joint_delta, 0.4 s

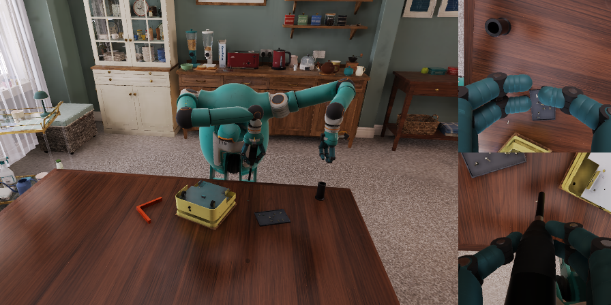R joints 103 16 -69 101 -86 94 11, 299 112 241, 1 -1 -100, 8 -100 1, 22, tips 0 -20 145, 12 19 146, -12 20 146. L joints 67 111 -56 117 -71 84 35, 331 440 275, 0 0 -100, 99 17 0, 5, tips 0 12 129, 12 -11 131, -12 -10 130. Torso joints 480. Base. Camera 1553 109 922, -89 -8 -46, -9 100 1

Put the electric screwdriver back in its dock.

R495506504495504497508485t500530483i500479493m500471485 L500500500500500500500501t500500500i500500500m500500500 B500500500
